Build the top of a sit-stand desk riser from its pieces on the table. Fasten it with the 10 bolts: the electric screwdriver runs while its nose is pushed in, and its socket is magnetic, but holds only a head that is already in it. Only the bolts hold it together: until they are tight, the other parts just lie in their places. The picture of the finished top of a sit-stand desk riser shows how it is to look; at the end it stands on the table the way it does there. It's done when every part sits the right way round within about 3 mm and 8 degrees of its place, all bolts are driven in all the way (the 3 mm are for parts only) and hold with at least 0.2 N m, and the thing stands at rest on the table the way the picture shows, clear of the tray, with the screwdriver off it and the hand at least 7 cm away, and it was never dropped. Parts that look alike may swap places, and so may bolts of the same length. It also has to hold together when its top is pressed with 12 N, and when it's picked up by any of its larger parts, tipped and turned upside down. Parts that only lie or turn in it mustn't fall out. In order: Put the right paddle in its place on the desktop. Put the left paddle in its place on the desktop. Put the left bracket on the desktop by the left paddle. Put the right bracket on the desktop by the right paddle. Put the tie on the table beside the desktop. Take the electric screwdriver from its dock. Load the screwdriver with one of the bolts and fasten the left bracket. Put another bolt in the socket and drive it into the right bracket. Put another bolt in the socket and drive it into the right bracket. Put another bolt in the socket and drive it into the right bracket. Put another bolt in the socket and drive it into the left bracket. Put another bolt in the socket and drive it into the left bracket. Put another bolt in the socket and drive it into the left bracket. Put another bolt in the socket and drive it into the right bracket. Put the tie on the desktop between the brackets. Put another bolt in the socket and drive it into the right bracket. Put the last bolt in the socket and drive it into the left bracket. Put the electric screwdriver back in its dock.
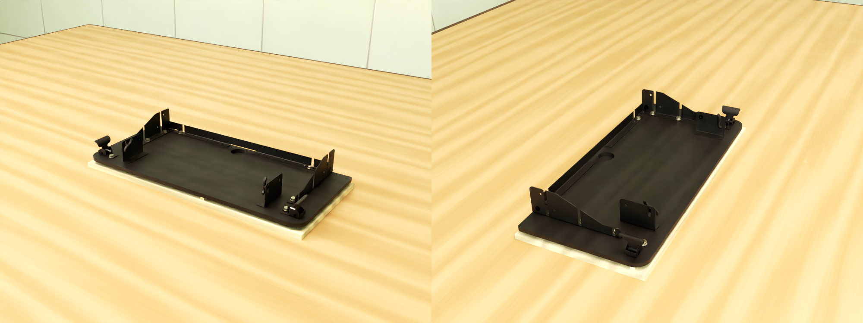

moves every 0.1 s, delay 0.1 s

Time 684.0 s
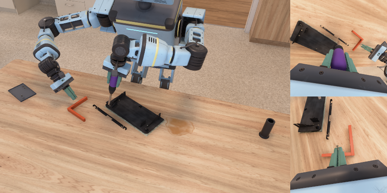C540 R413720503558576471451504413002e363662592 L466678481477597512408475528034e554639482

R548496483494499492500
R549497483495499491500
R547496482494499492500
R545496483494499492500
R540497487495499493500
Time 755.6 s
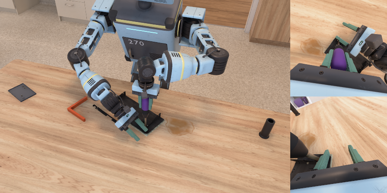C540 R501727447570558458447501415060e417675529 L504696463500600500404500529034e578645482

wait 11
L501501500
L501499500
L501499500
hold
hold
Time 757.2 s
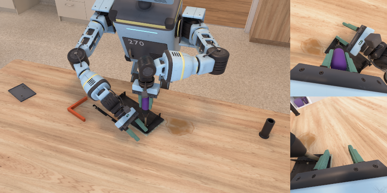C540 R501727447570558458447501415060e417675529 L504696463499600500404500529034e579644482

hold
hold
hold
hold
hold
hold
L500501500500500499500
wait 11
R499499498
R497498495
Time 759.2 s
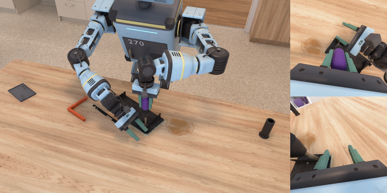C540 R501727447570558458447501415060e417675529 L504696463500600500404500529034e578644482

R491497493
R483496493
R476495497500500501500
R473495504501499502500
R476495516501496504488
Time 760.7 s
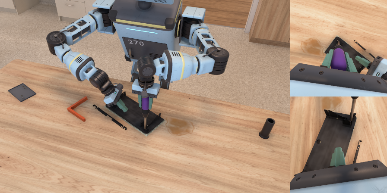C540 R479724488556582488480499402000e389658541 L504696463500600500404500529034e578644482

R496513512
R499511503501499501500
hold
R501501500
hold
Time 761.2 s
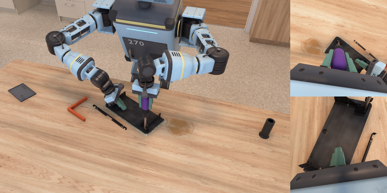C540 R476730496553585494487501401000e388659542 L504696463500600500404500529034e578644482

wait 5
R500501499
hold
R500501500
R500502500
hold
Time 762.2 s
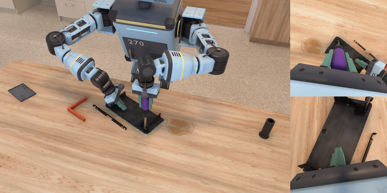C540 R477730495553585494487501401000e388659542 L504696463500600500404500529034e578644482

R500502500
R500502500
R500502500
R500503500
R500500500 L500499500500500500500
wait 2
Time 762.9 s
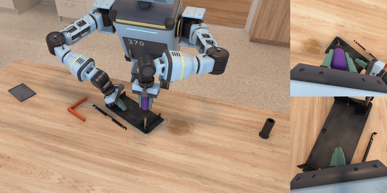C540 R477731495553585494487501401000e388660542 L504696463500600500404500529034e579644482

hold
hold
hold
hold
hold
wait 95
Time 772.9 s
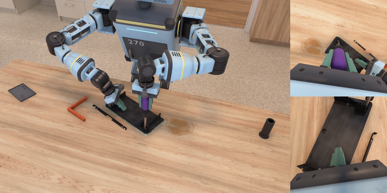C540 R477731495553585494487501401000e388660542 L504696463500600500404500529034e578644482

hold
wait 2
R500501501 L500498500
R500503501 L500496500
L500493500
L499490500
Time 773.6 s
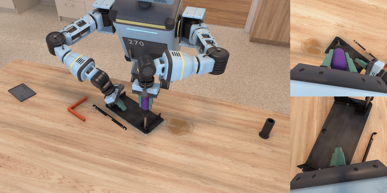C540 R477731495553584493487501401000e388660542 L504695463500600500404500529034e578644482

L499486500
L499480501
L499480501
L499483501
L499488501
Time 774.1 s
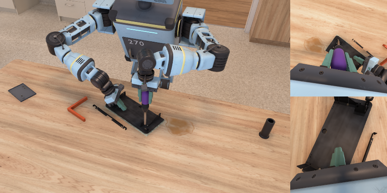C540 R477731495553584493487501401000e388660542 L504687463500600500404500529034e578641482

hold
R500500501 L494497503501500501500
R499496501 L487493506501500502500
R495486502501501500500 L476489511502500504500
R488476504502503500500 L466486517503500506500
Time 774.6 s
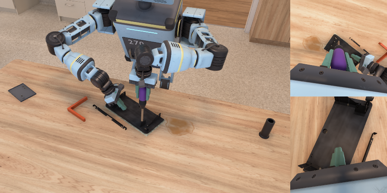C540 R476729496553585494486501401000e388659542 L499683465498600501404497529034e576639482

R479471507504506502500 L459486520504500507500
R470470510506509503500 L456489521504500508500
R464473512507511503500 L457493521504500508500
R460478513507511503500e478481527 L460496521503500508500e476500501
R458482514507512503500 L467497518503500507500
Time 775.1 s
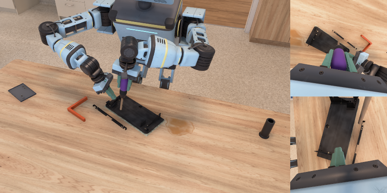C540 R461714501549587494471509405000e379650551 L477678476484598508406482529034e562639482

R457483515508513504514 L476499514502500505500
R456485515508513504506 L485499508501500503500
R455488515507514504507e485489534 L492500504
R454490515507514504500 L496499501501500501500
R454491515507514504500
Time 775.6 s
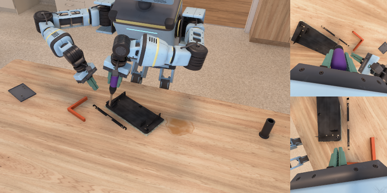C540 R437706509541591494447519417004e368643569 L467677481477597511407475528034e554639482

R455495515507514504500 L500500501
R455495514506514505504 L499498501
R454498514506515505500
R452500514506515505500e495498528 L500498500
R452500514506515504500 L500498500
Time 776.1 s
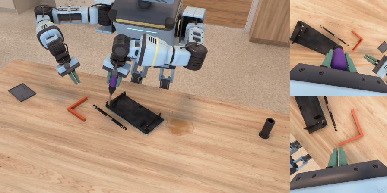C540 R411703517532595495425522438006e363642587 L466677481477597511407475528034e554639482

R453500515506515504503
R454502516505515505500
R454503516504515505500
R453504515504515505500
R452506514504515505500
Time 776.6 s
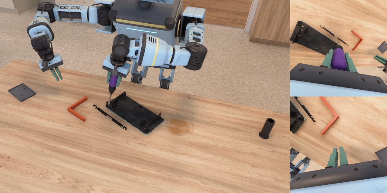C540 R385704525523597496409521464008e361643602 L466677481477597511407475528034e554639482

R454508514504515505500
R455511515504515505505
R455512516503515505500
R456513516503515505497
R457514514502515505500
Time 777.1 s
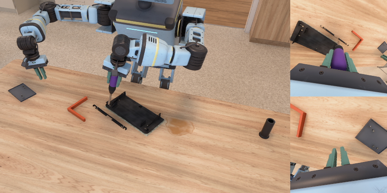C540 R360709533514599497401514493013e362645610 L466677481477597511407475528034e554639482

R457515513502514505500
R457517513502514505500
R458520514501514504500
R461523513501513504500
R464526511501512505500e499500491
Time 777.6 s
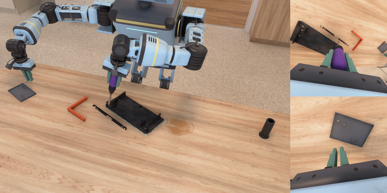C540 R336719541506600498402506521010e362647611 L466677481477597511407475528034e554639482

R472524508501510504500
R482518506500506503500
R491512504500503501500
hold
hold
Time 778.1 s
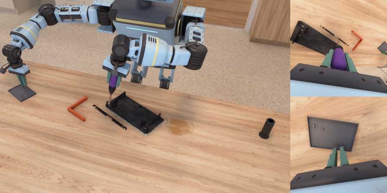C540 R325729544501600499406502534010e362648607 L466677481477597511407475528034e554639482

R500500499500500501500
hold
hold
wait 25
R500501498500501500500
R501503495500502500500
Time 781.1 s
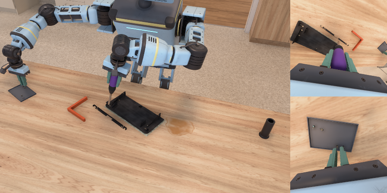C540 R325729544500600499406501534010e362648607 L466677481477597511407475528034e554639482

R501505493500502500500
R499506492500503500500
R499506494
R500506498500501500500
R500505500
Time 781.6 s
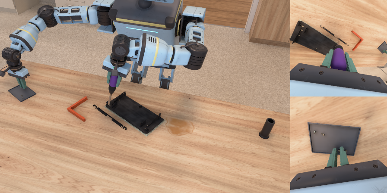C540 R325732540501600499407501538010e361649603 L466677481477597511407475528034e554639482

R500505500
R500504500
R500503500
R500502500
hold
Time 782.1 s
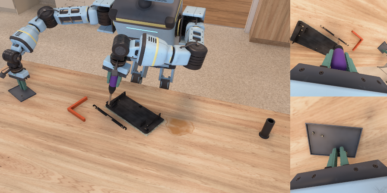C540 R325734540501600499408501538010e361650602 L466677481477597511407475528034e554639482

R500501500
hold
R500501500500500500497
hold
hold
hold
